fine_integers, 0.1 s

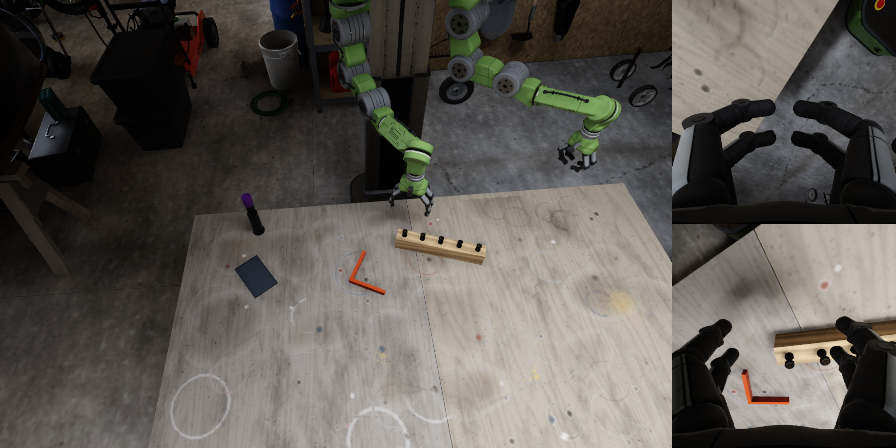R 542 -25 136, 0 -1 -100, 42 91 -1, 110, tips 19 -63 146, 18 63 146, -18 63 147, -18 -63 147. L 409 588 136, -1 0 -100, -86 -51 1, 16, tips 18 16 131, 18 -16 131, -18 -16 131, -18 16 131. Base. Camera 1436 -252 1286, -59 -3 -81, 4 100 -7
54176,-2458,13609,6789,30660,-110,10971,1860,-6303,14647,1842,6267,14642,-1842,6261,14682,-1842,-6295,14679,40921,58796,13622,27261,-15547,-113,1600,1842,1591,13055,1842,-1609,13086,-1842,-1577,13078,-1842,1573,13062,0,0,0

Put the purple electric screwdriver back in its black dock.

51781,2006,12335,5716,30881,7,10994,1857,-6315,14644,1842,6302,14635,-1842,6336,14664,-1842,-6330,14672,40899,58757,13628,27273,-15541,-101,1589,1842,1547,13091,1842,-1612,13079,-1842,-1581,13071,-1842,1539,13059,-6,-6,-2
